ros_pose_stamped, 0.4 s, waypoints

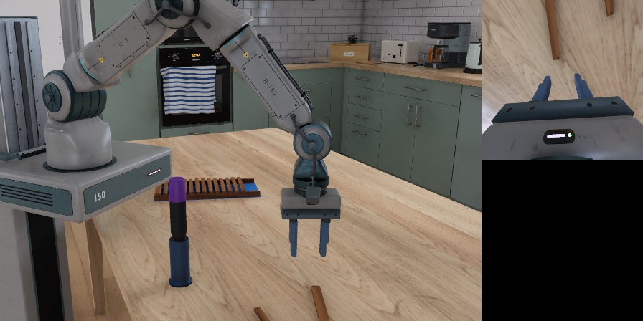R 614 27 72, 0 0 -100, -89 -45 0, 46. Base. Camera 910 -866 513, -43 86 -27, 90 45 0
pose: {position: {x: 0.6136, y: 0.0268, z: 0.0723}, orientation: {x: -0.851, y: 0.525, z: 0.002, w: 0.000}}
gripper: {position: 0.0464}
base: {forward: 0.0000, left: 0.0000, turn_left: 0.000}

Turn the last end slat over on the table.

pose: {position: {x: 0.6580, y: -0.0234, z: 0.0607}, orientation: {x: -0.848, y: 0.530, z: -0.002, w: 0.001}}
base: {forward: -0.0003, left: 0.0000, turn_left: 0.000}
